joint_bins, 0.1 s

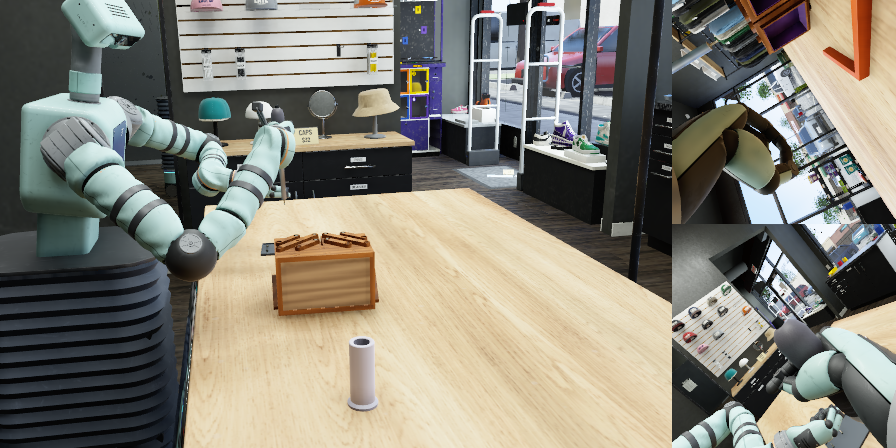R joints 47 39 -18 114 121 -52 68, 443 -15 365, -49 87 3, 87 49 2, 0, tips 11 47 97, 17 25 96, 5 35 64. L joints 60 53 -75 133 7 -96 46, 501 120 171, 86 41 -29, -46 88 -11, 0, tips 15 -36 90, 16 -42 91, 6 -37 53. Torso joints 209. Base. Camera 354 -1507 543, 16 95 -27, 99 -17 -3

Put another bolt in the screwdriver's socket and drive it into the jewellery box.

115 137 138 137 124 134 130 0 128 128 128 128 128 128 128 128 128 123 133 133 130 129 134 137 0 127 134 132 126 122 132 128 128 131 128 128 128 128
